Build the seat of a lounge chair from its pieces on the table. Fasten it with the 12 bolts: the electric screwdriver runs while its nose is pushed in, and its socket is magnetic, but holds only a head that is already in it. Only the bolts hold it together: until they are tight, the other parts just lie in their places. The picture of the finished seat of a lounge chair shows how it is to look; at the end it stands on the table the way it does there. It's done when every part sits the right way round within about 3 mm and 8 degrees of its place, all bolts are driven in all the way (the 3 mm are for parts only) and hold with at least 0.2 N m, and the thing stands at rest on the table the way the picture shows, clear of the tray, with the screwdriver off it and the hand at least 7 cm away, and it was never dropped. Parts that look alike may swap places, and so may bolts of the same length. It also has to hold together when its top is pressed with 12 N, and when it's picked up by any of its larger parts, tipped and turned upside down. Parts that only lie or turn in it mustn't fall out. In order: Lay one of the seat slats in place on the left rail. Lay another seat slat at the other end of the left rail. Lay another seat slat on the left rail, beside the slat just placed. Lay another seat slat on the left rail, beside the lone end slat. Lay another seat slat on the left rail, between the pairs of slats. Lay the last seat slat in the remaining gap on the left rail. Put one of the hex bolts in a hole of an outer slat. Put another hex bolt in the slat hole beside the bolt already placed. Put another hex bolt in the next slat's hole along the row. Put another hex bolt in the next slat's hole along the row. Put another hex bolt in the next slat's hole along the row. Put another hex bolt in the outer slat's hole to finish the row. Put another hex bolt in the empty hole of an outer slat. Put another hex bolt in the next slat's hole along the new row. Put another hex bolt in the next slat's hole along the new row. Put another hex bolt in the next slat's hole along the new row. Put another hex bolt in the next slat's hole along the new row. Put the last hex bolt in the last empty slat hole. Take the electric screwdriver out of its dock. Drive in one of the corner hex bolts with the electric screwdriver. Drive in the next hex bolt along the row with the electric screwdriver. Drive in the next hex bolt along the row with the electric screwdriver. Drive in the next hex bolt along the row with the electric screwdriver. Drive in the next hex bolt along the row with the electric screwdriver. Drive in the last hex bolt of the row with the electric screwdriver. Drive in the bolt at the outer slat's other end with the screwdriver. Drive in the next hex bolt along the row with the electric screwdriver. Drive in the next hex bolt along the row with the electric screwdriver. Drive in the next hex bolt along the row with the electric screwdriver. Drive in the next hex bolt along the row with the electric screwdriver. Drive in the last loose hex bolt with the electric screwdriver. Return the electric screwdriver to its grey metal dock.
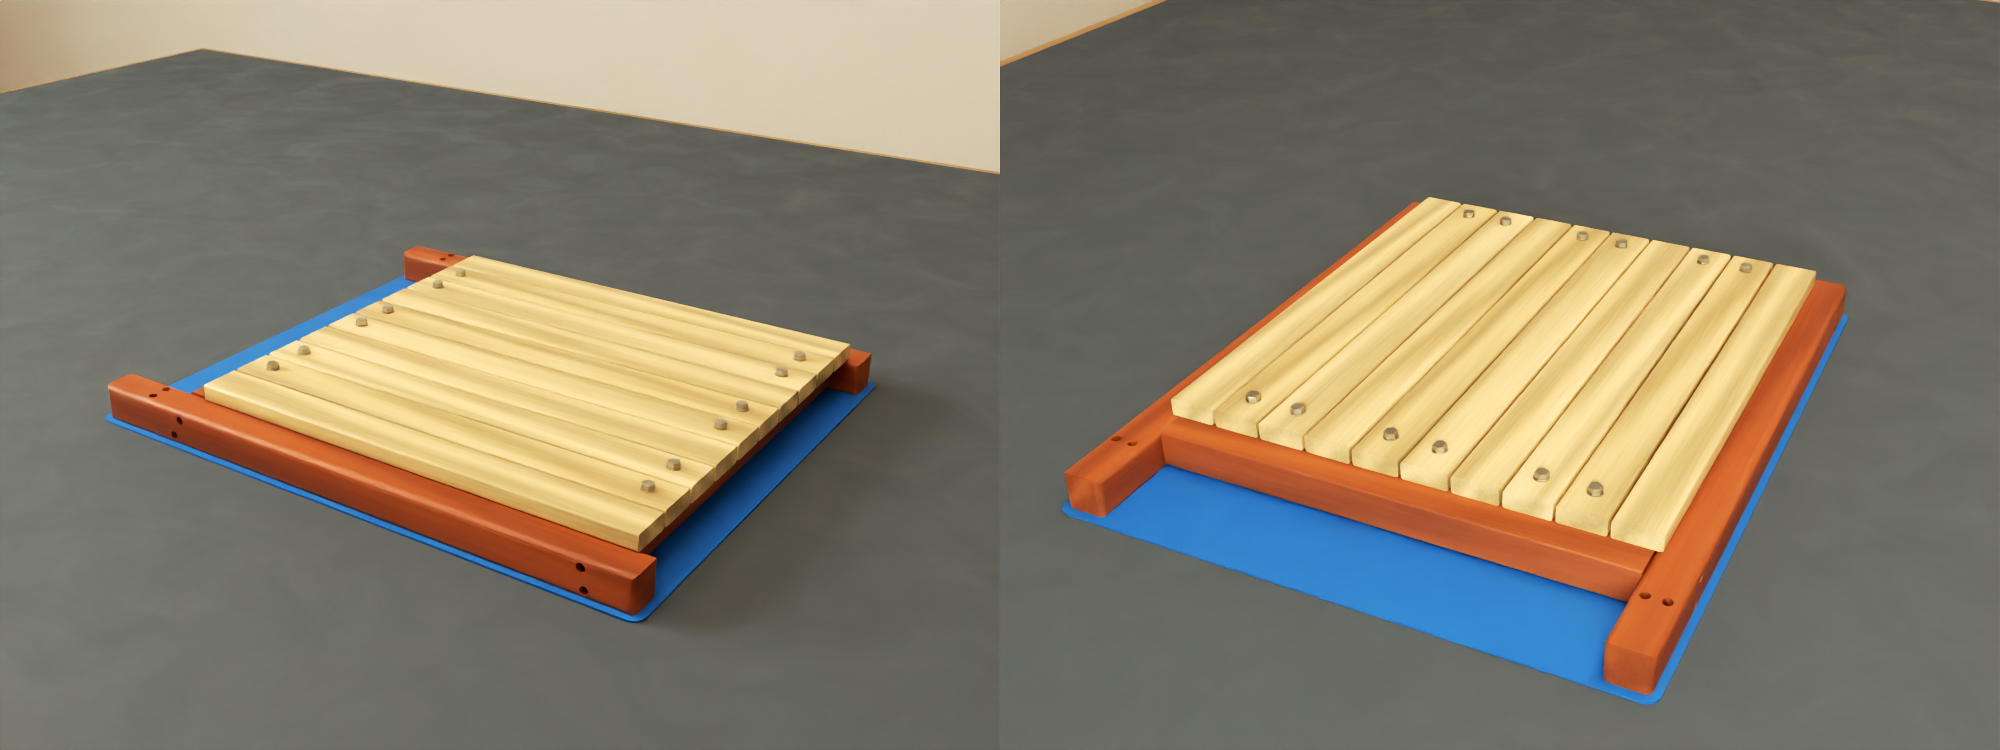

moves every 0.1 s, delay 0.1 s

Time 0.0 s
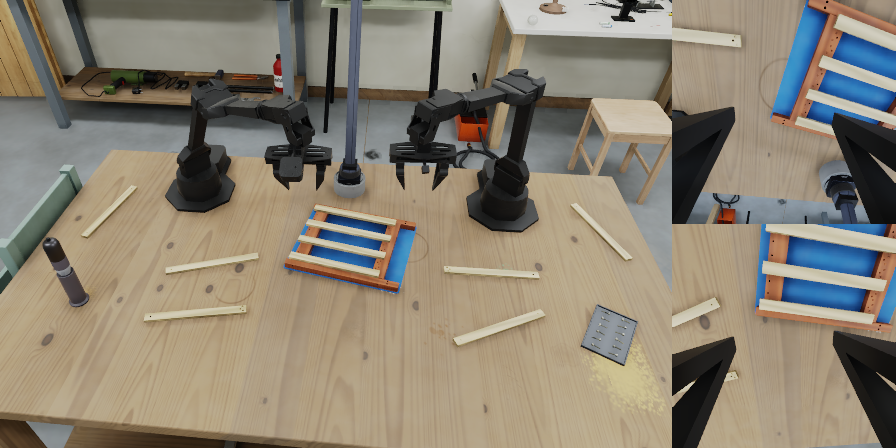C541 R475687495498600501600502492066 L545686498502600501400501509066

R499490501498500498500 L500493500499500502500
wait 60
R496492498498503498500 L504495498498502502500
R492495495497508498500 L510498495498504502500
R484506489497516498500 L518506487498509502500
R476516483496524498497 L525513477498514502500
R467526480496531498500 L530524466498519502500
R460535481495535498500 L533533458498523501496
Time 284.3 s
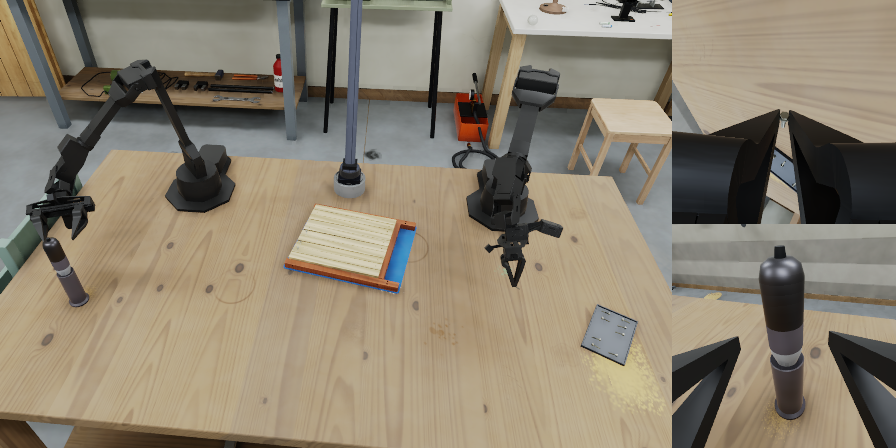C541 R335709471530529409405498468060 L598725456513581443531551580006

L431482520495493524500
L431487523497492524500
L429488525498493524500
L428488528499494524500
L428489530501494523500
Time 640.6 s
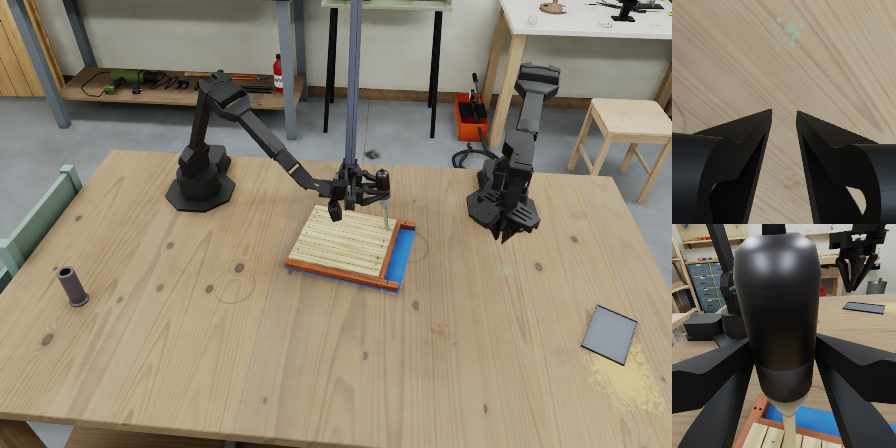C541 R532705522599513505506496400036 L596713478502600495557494418016

hold
R506487502
hold
R506487502
hold
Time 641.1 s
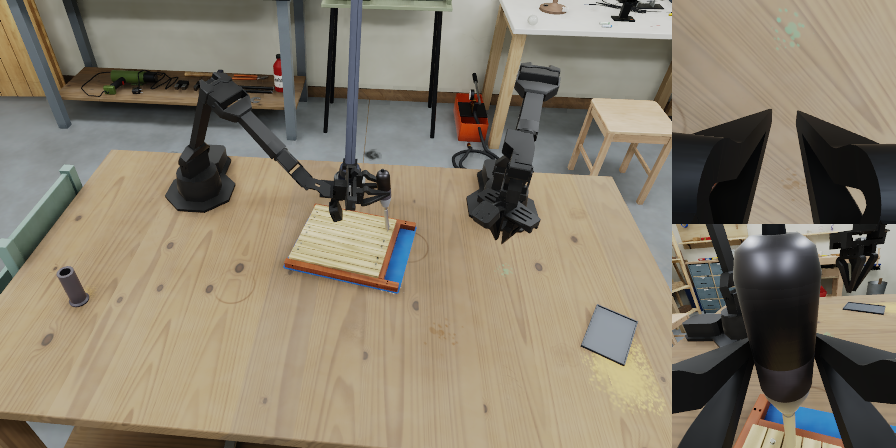C541 R532705522599513505506496400036 L596713478502600495557494418016

R507487503
R507487503498500498500
R510488502498500500500
R512488502498500502500
R514488502498499504500
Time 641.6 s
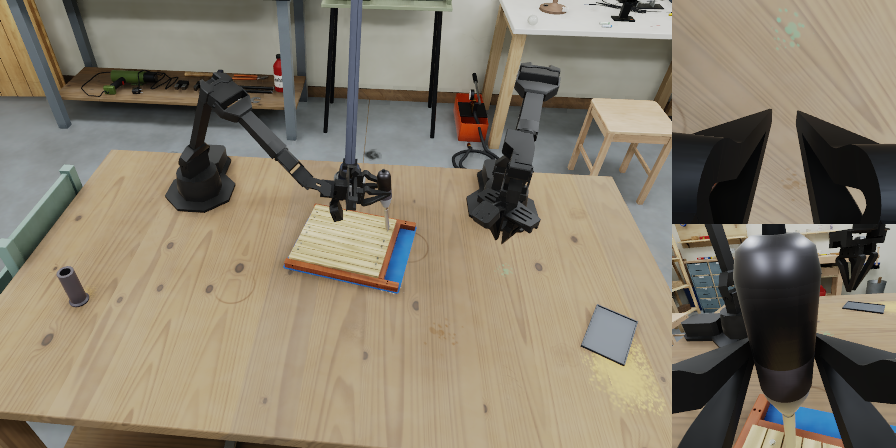C541 R533705522599514504505497400036 L596713478502600495557494418016

R514489502498499505500
R514489502498499505500
R513489502497499504500
R511489503497499502500
hold
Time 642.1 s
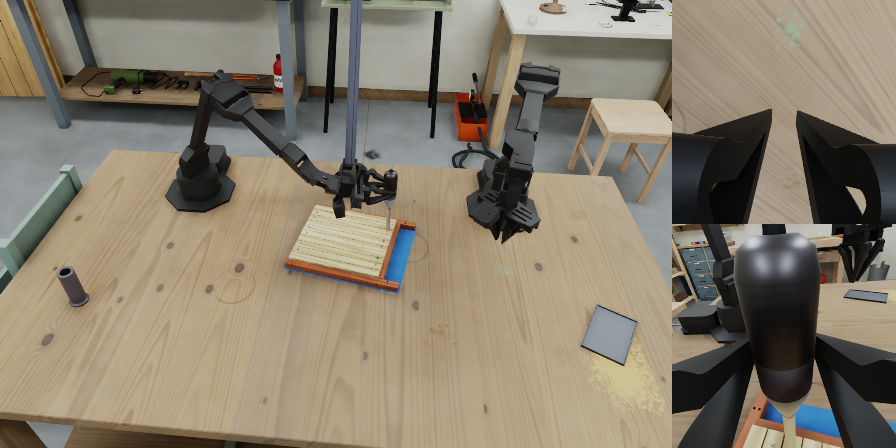C541 R537706521597524504505497400036 L596713478502600495557494418016

hold
R505488502
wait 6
R503492502499500498500
R501500503499500499500
R499506504500499500500
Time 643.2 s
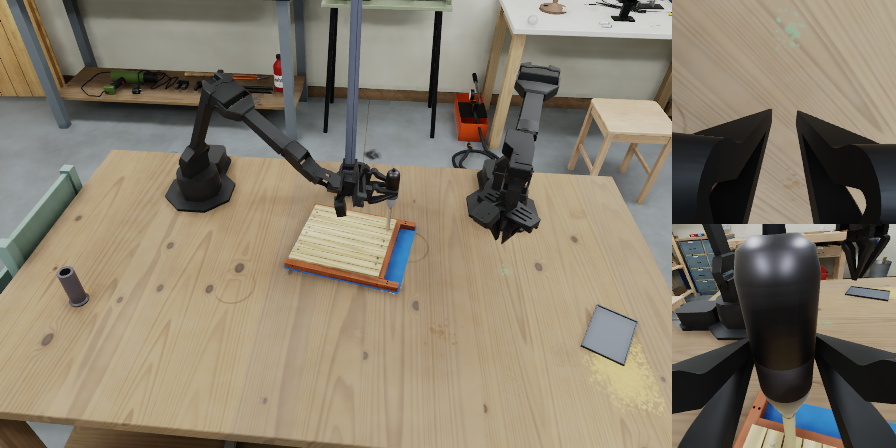C541 R537706522597525504505496400036 L596713478502600495557494418016

R498510504499499501500
R498511503
R498511503
R499509502501500502500
R499509502501500502500
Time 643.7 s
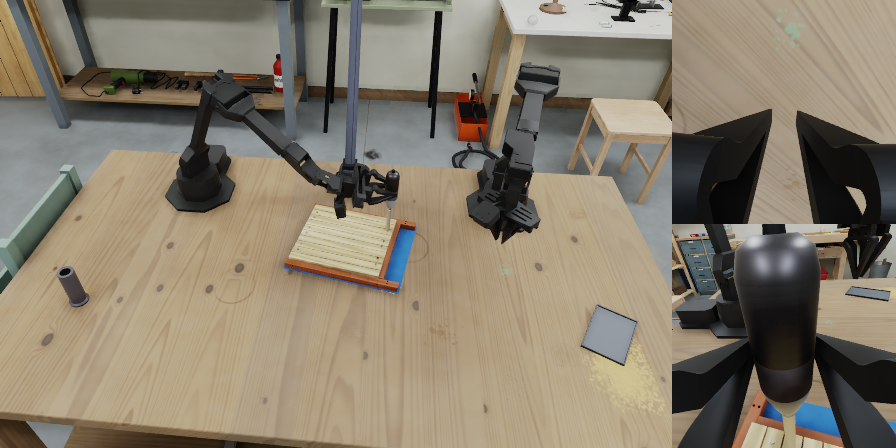C541 R537707522597524504506495400036 L596713478502600495557494418016

hold
hold
hold
hold
hold
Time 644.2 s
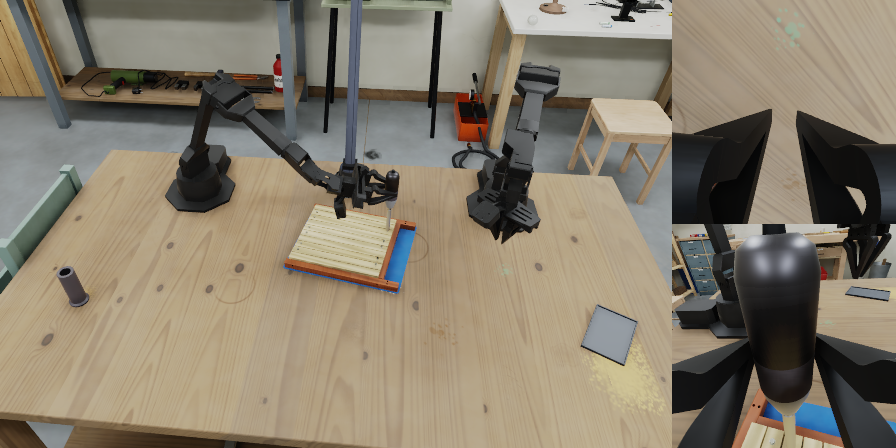C541 R537707522597524504505495400036 L596713478502600495557494418016

hold
hold
hold
hold
hold
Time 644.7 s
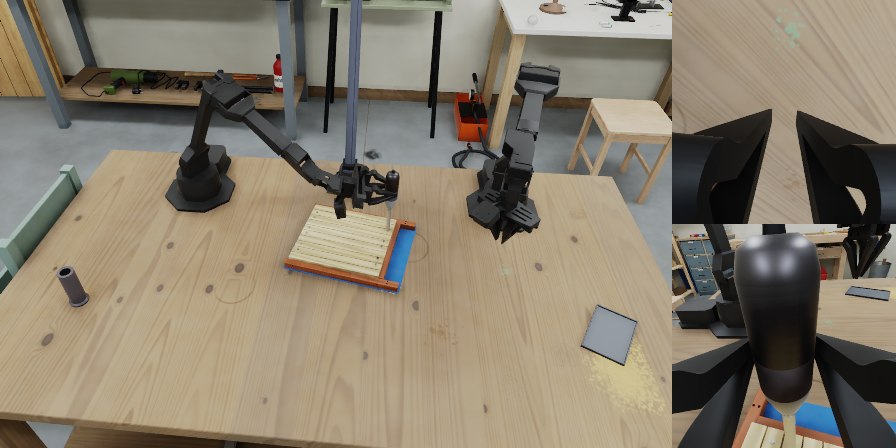C541 R537707522597525504505495400036 L596713478502600495557494418016

hold
hold
hold
R500506501
R500505501
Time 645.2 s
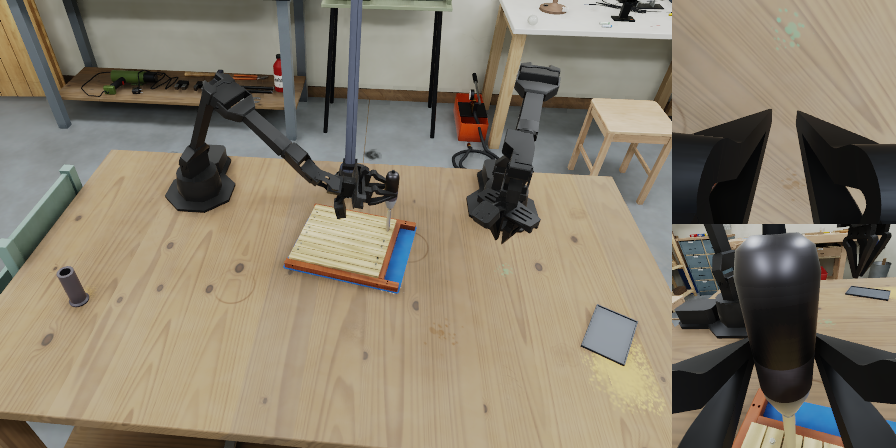C541 R537707522597525504505495400036 L596713478502600495557494418016

R501504501500500501500
R501504500
hold
R501504500500500502500
hold
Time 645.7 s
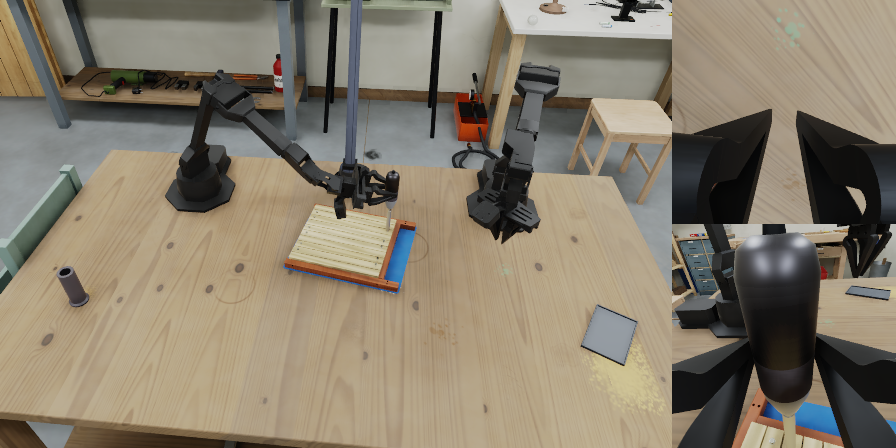C541 R537707522597525504505495400036 L596713478502600495557494418016

hold
hold
R500504501
hold
R500504501500500502500
